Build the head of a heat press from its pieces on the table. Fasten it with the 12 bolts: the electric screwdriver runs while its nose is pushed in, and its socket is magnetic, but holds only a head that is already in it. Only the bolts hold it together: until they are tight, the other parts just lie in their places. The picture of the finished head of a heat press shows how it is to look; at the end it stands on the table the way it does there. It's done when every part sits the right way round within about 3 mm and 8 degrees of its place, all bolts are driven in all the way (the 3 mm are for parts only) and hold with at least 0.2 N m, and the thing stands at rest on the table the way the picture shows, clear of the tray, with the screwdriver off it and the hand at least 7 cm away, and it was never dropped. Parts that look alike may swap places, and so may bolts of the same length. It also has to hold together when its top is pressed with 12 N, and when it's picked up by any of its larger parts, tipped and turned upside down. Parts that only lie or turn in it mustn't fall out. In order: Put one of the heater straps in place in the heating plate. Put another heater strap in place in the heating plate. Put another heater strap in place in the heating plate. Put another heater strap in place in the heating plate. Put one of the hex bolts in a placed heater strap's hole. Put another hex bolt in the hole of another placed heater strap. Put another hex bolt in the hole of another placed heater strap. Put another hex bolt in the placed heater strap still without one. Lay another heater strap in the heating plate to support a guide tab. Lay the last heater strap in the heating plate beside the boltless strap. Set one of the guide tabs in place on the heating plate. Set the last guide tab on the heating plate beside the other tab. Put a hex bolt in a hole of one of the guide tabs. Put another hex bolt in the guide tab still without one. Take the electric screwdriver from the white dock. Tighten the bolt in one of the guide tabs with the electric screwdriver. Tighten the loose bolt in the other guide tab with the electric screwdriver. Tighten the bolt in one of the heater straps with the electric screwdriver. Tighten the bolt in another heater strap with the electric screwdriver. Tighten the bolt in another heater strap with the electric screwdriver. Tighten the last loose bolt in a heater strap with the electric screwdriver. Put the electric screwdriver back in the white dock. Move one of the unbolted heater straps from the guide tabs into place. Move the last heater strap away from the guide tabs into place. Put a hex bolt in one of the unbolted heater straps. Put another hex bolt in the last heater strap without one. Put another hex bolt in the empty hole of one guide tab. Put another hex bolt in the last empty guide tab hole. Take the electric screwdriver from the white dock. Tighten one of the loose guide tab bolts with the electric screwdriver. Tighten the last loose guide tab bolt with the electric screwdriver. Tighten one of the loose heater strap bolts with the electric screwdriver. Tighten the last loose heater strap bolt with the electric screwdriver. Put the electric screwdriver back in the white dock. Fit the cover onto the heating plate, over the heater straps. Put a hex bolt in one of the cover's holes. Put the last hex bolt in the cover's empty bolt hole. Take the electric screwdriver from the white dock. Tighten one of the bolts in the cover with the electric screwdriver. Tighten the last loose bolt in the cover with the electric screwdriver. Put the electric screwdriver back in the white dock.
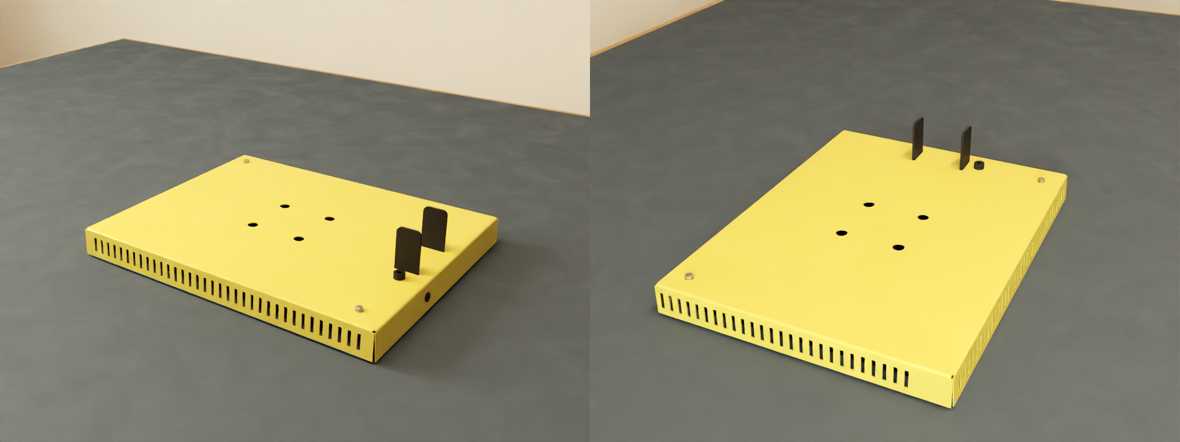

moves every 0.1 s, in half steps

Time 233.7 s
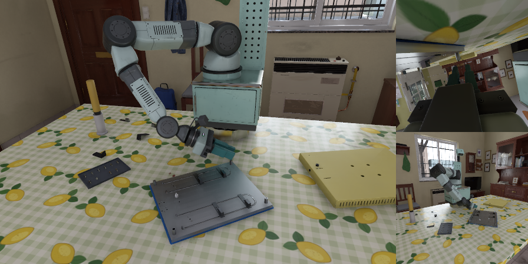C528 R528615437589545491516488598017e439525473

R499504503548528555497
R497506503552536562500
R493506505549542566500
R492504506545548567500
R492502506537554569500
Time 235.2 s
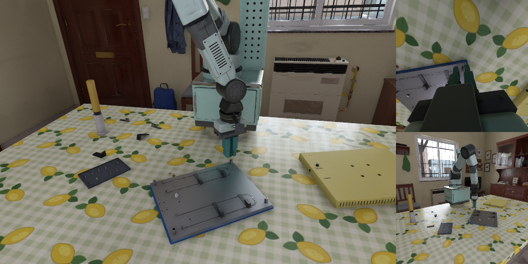C528 R525618439500600500593500537014e491485437

R500502500
hold
hold
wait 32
R502504499
R502508499500500500503
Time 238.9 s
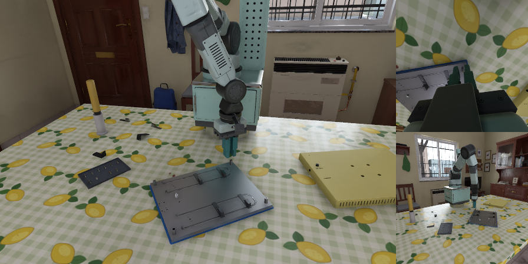C528 R525619439500600500593500537014e491486437

R502512499
R500512500500500500497
R500510500
R499506498
hold
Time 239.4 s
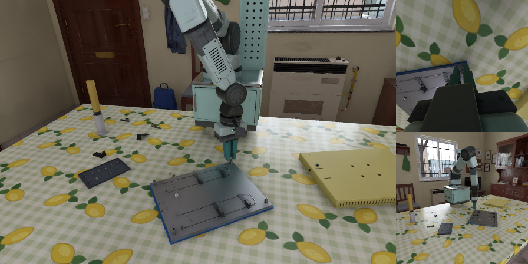C528 R525621439500600500593500537012e490489435

R499502498
hold
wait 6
R500500500500500500497
hold
R500500500500500500508
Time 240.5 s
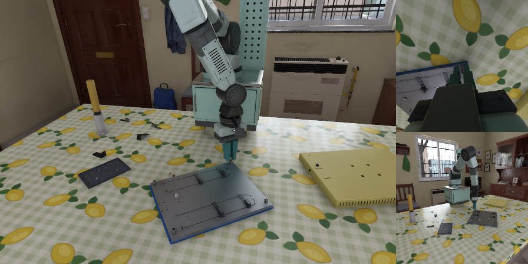C528 R525622439500600500593500537009e490489435

R500500500500500500497
hold
hold
hold
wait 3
R501502502
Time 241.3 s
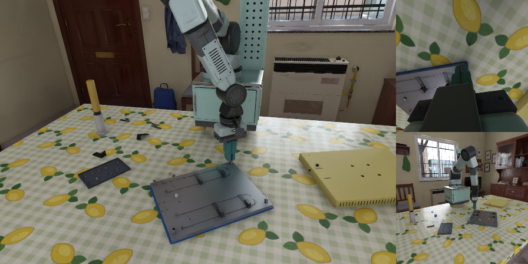C528 R525622439500600500593500537005e490490435

hold
R500502500
hold
hold
hold
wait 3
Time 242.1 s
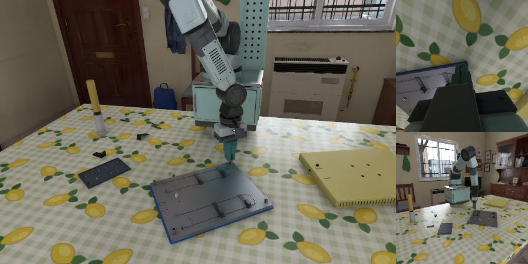C528 R525622439501600500593500537005e489490435

hold
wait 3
R500498500
R500494500
R500486500
R499480498500496500500
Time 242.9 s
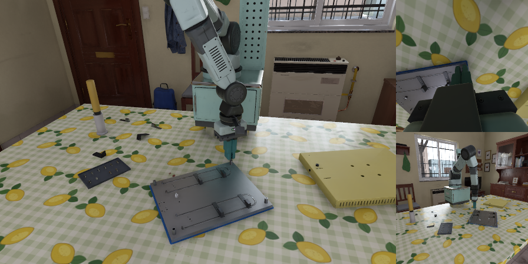C528 R525621439500600500593500537005e490488436

R499478498500486500500
R494482496500468500500
R491486495500444500500
R488490492500426500500e540472506
R487494490500408500500
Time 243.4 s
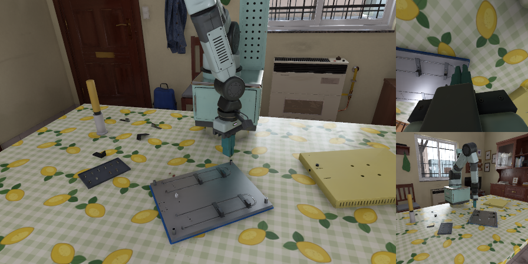C528 R523616438500600500573500568005e498480438

R485500491500400500500
R483502490500396500500
R483502490500396500500
R482500488500394500500
R484500489501396502500
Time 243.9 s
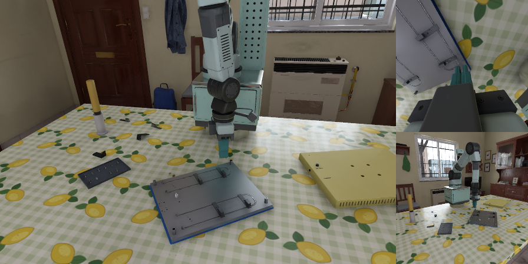C528 R519616435501600500483500598005e509477438

R484500489501396502500
R486500489500396500500
R484500489500396500500
R484500489500396500500
R483502490500396500500
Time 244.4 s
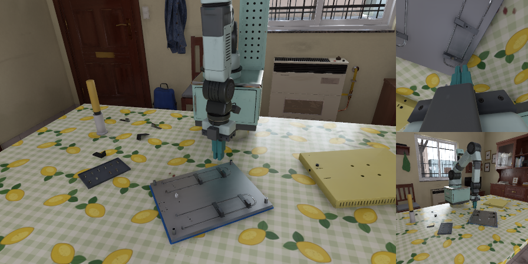C528 R515617433500600500415500553005e514476437

R482502488500396500500
R482500488500398500500
R484500489500398500500
R484500489500398500500
R484500489500396500500
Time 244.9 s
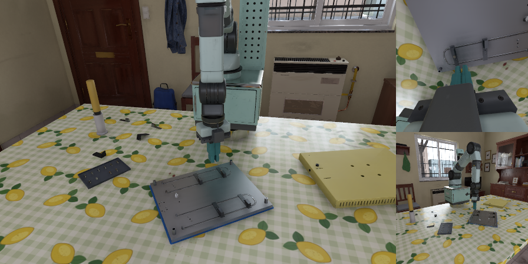C528 R510617429500600500410500457005e512477437

R483500490500396500500
R484500489500396500500
R484500489500398500500
R484500489498396501500
R484500489498396501500
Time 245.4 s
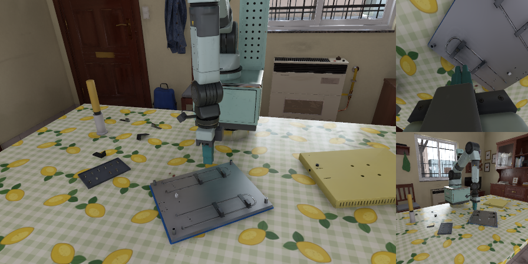C528 R506617427500600500481500402005e508477438

R484500489500398500500
R484500488500398500500
R484500488500396500500
R483500490500396500500
R483500490500398500500e453506512
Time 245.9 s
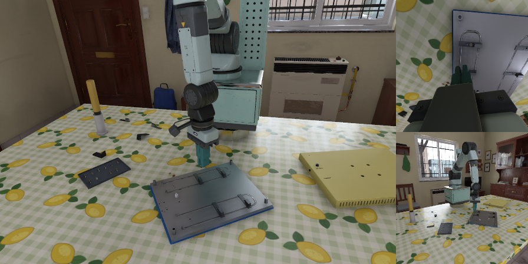C528 R502617424500600500567500426005e498478440

R482500488500396500500
R486500489500398500500
R484500489500394500500
R485502491500402500500
R485504491500410500500
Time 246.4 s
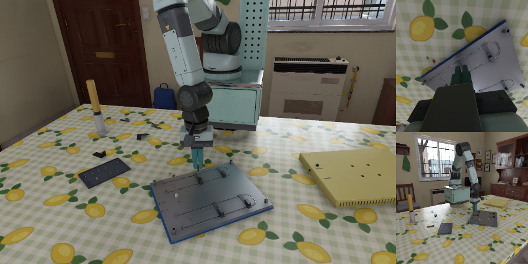C528 R498617421500600500600500505005e484481444

R488506492499426498500
R491510495499450498500
R495512498500472500500
R500514500500488500500
R502512499500496500500
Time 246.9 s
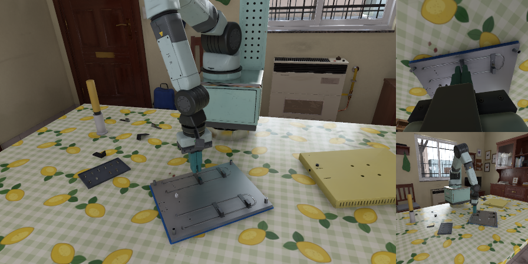C528 R496620420500600500593500537005e478485445

R502510499
hold
hold
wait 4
R500500500500500500497
hold
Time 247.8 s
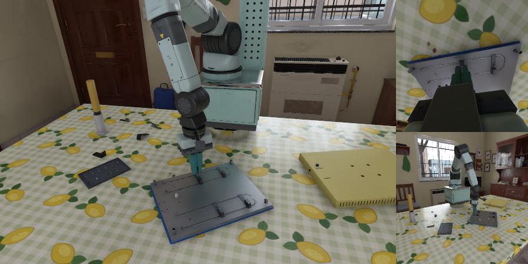C528 R497621420500600500593500537005e478486444

hold
R500502500500500500504
hold
R500500500
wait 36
R500500500500500500490
R500502500
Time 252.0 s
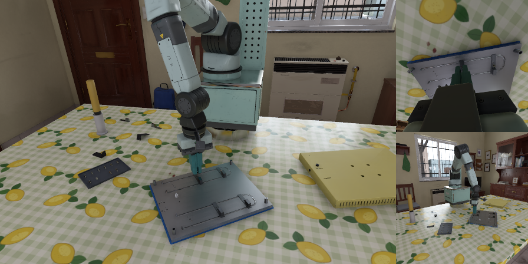C528 R497621420500600500593500537005e478486444

R500504500
R502508499
R502512499
R501510497
R501508497
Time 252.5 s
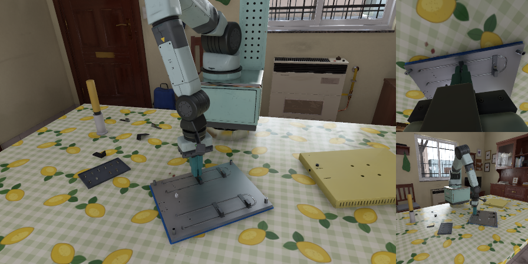C528 R497623420500600500593500537004e479488442

R502504499
R501504502
R500502500
hold
hold
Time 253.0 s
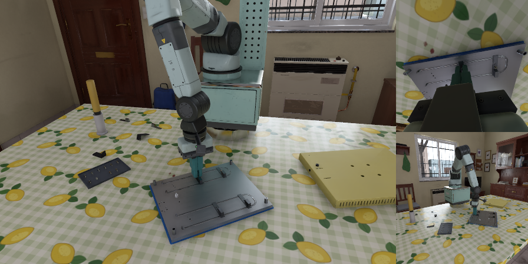C528 R497624420500600500593500537004e479488442

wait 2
R498500501
hold
R500502500
hold
R502504499
R500502500
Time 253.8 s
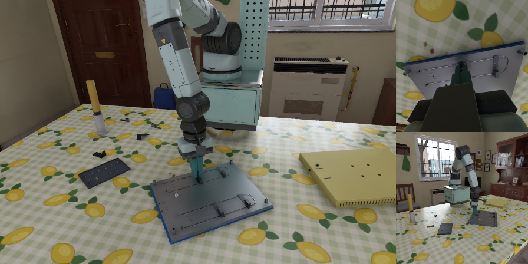C528 R497624420500600500593500537004e479489441

hold
hold
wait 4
R500502500
R500504500
hold
